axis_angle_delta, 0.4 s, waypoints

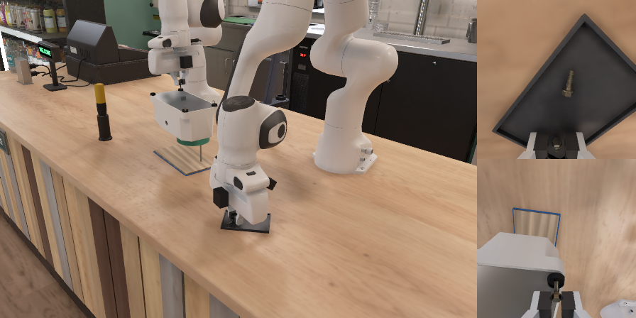R 330 -89 225, 0 10 -100, -100 0 0, 8. L 532 379 20, 0 0 -100, 22 97 0, 14. Camera 1115 959 547, -65 -64 -42, -71 70 2

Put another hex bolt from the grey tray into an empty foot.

right position: 0.0 0.0 0.0; rotation: -0.62 -0.77 -0.15 0.1; gripper: 0.0
left position: 0.0 0.0 -0.3
